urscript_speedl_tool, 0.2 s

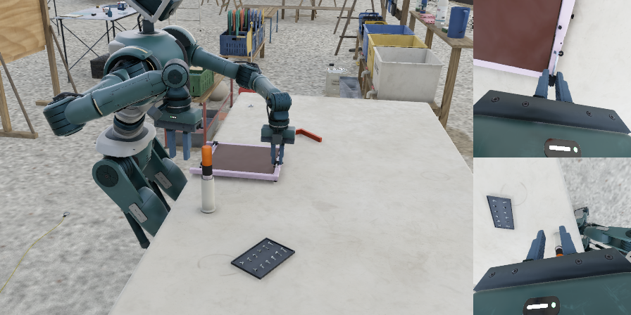R -142 487 1113, 0 100 0, -94 0 34, 29. L 143 670 1479, 0 100 0, 98 0 -18, 14. Base. Camera 738, 0 41 91, 100 -1 0

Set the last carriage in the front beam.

speedl(in_tool([0.000, 0.000, 0.000, 0.00, 0.00, 0.00]), a=5) # right
rq_move(189) # right
speedl(in_tool([0.019, -0.002, 0.022, 0.00, 0.00, 0.00]), a=5) # left
rq_move(255) # left
set_base([0.000, 0.000, 0.00])
